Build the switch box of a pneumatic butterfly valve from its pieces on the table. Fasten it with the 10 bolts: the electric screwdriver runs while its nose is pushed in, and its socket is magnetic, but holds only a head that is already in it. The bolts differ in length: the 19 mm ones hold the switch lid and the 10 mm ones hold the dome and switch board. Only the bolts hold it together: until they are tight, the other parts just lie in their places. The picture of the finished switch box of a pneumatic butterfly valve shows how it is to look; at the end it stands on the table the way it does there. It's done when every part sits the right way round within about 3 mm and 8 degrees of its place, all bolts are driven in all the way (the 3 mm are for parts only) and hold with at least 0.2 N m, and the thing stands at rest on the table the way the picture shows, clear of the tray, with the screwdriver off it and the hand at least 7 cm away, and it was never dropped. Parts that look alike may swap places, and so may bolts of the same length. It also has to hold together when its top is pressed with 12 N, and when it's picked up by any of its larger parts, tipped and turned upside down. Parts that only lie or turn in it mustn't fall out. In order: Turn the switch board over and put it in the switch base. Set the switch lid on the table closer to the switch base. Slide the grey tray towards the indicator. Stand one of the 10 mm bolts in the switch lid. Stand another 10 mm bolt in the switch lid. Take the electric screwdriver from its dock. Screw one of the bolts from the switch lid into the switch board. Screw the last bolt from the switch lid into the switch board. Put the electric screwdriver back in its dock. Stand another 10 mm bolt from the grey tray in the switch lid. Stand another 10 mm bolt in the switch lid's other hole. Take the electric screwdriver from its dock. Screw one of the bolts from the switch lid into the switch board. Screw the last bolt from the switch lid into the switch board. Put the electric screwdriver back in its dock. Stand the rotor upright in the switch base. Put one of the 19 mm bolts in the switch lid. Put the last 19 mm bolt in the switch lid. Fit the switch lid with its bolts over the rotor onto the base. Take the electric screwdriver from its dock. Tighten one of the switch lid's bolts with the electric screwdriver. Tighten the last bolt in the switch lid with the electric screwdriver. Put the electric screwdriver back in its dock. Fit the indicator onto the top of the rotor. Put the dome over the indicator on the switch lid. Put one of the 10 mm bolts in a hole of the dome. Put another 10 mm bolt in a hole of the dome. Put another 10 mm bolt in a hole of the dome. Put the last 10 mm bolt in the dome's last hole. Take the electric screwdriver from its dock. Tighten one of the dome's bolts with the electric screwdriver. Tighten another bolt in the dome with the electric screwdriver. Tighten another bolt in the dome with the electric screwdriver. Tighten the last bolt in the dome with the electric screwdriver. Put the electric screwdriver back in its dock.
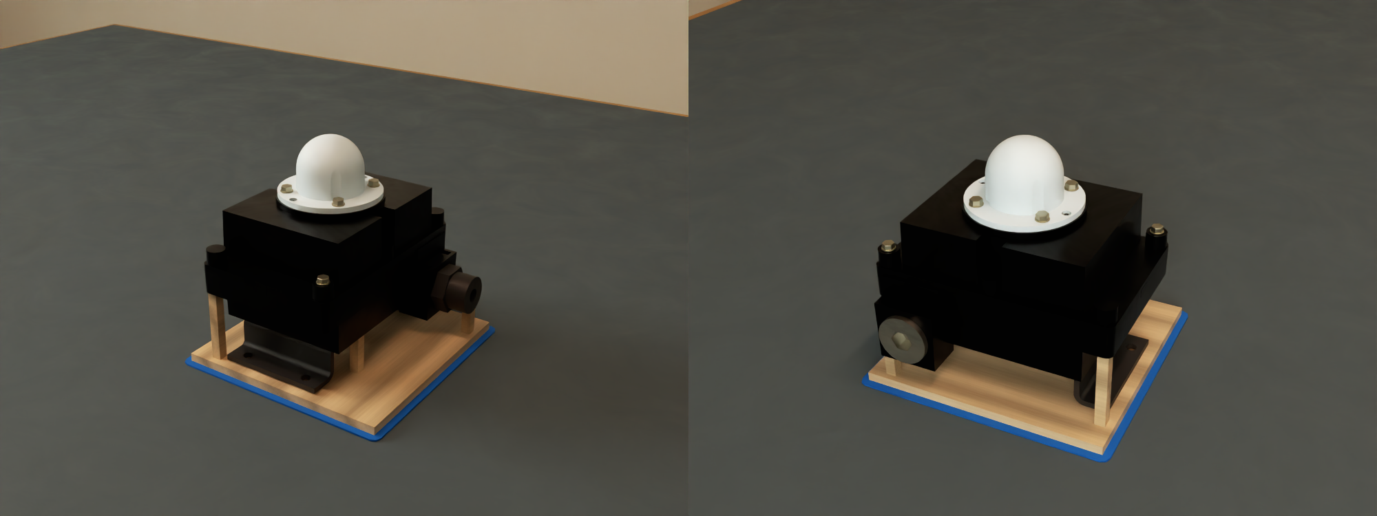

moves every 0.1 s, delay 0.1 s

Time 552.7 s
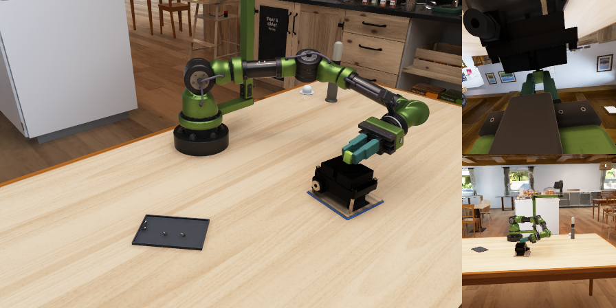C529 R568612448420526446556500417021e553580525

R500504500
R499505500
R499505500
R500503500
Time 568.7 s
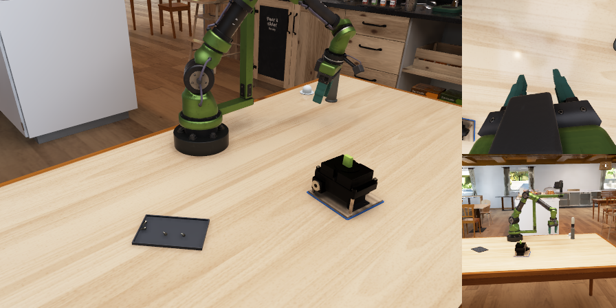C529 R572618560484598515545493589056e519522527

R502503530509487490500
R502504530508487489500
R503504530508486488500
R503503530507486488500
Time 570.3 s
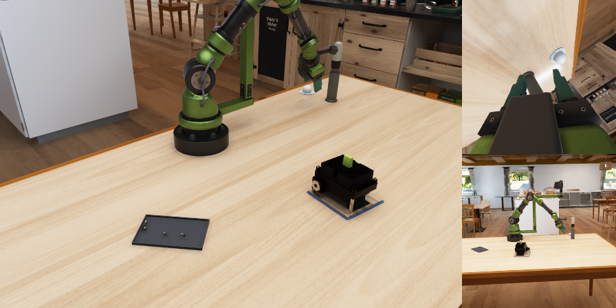C529 R576623612524581554450463578056e523527535

R500504529502489483500
R500504528502489484500
R502504528502490484500e515516506
R503504528502491483500
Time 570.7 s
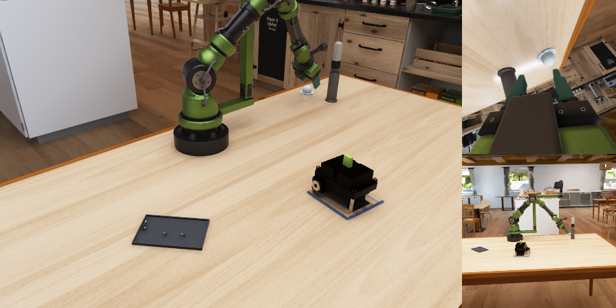C529 R576625625533572561430475567056e527531540

R503505526501491483500e517520506
R502505525501492485500e517521505
R501506520501494488500e515521503
R501506514500496491500
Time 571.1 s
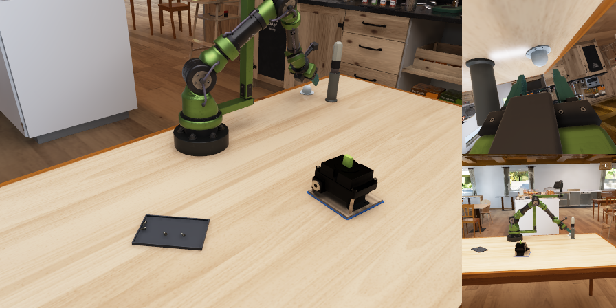C529 R577627636540562568418492556056e534540542

R500505507500497494500e509512500
R500503504
hold
hold
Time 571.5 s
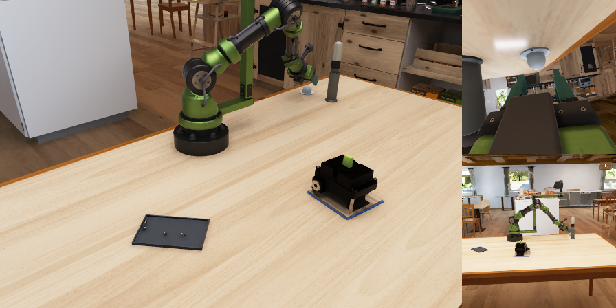C529 R577629641543557570415500552056e538545543

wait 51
R500501500
R500505500e505506498
R500509500
R500514500e511516496
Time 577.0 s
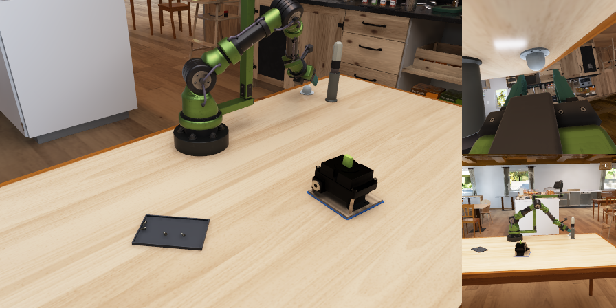C529 R577630641543557570415500552056e538546543

R499517500e514521494
R500514500e512519494
R500509500
hold
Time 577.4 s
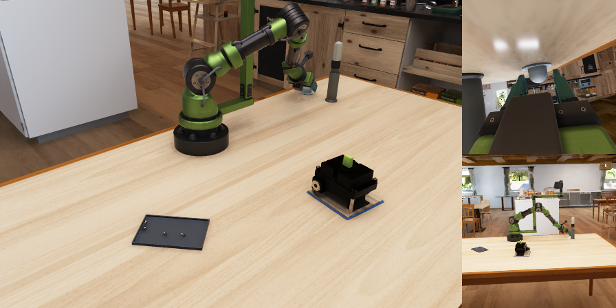C529 R577636641543557570415500552056e543553541

hold
R500500500500500500497
hold
hold
hold
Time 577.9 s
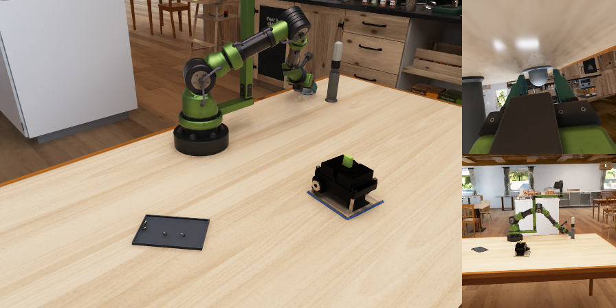C529 R577637641543557570415500552056e544554541

R500500500500500500497
hold
R500500500500500500497
hold
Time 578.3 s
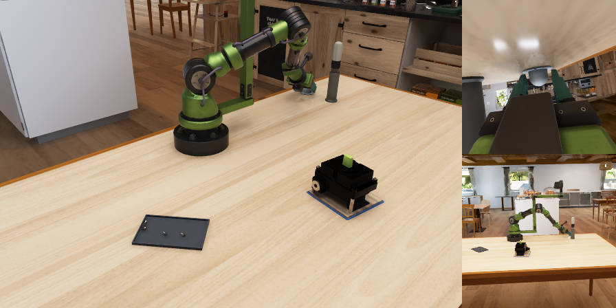C529 R577637641543557570415500552047e544554541

R500500500500500500497
hold
R500500500500500500497
hold
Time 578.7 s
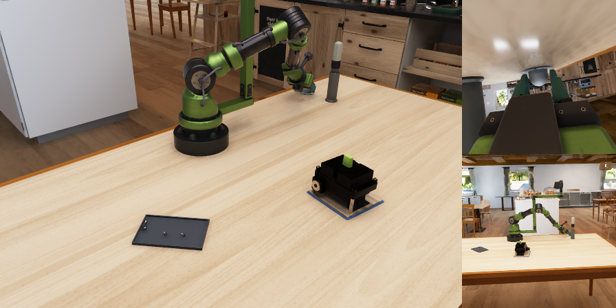C529 R577637641543557570415500552041e544554541

R500500500500500500497
hold
R500500500500500500497
hold
R500500500500500500497
hold
R500500500500500500497
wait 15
R500497500e500500498
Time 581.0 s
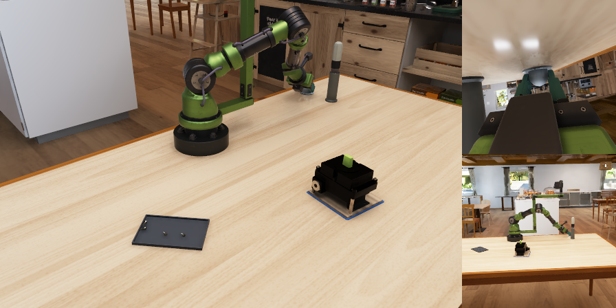C529 R577637641543557570415500552036e544554541

R499492499e500497496
R499486496499501501500e497491492
R499481490499503503500e495485489
R500479480498505505500e492479483
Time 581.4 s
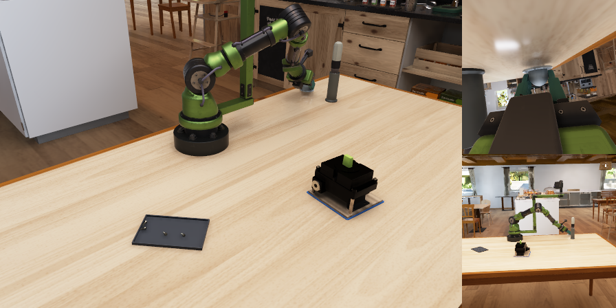C529 R576632639543558569415499553036e544553539

R500480470497507508500e488473480
R499482461496511510500
R498484454495513511500
R498487449495514512500
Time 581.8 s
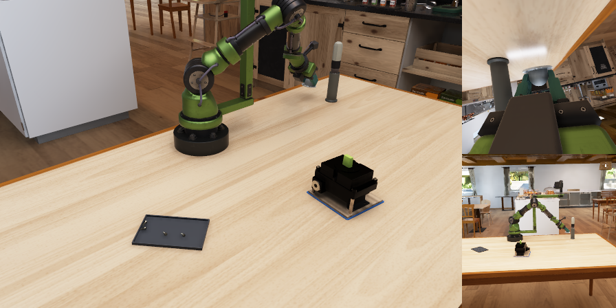C529 R576624625544567560424492564036e538541531

R498490448495515512500
R499490451495515510500
R500490454495514509500
R499491452495515508500
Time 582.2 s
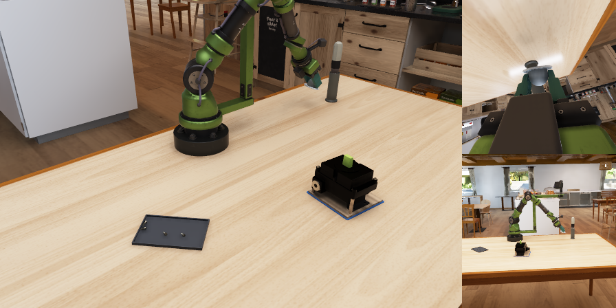C529 R576619604544577546441487579036e522525528

R497493449494516508500
R497493448494517508500
R497492448494517508500
R497491448494518507500
